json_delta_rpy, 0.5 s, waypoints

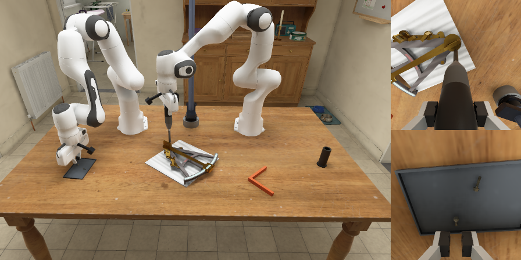R 418 -550 43, 0 0 -100, 98 -19 0, 12. L 280 -107 246, 2 -1 -100, -91 -42 -1, 37. Camera 1387 28 822, -85 0 -53, -1 100 1

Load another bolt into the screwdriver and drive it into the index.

{"right": {"position": {"x": 0.0, "y": -0.1, "z": 0.1}}, "left": {"position": {"x": 3.2, "y": 1.2, "z": 0.0}, "rotation": {"roll": -0.2, "pitch": 0.2, "yaw": 0.0}, "grip": 0.34}}
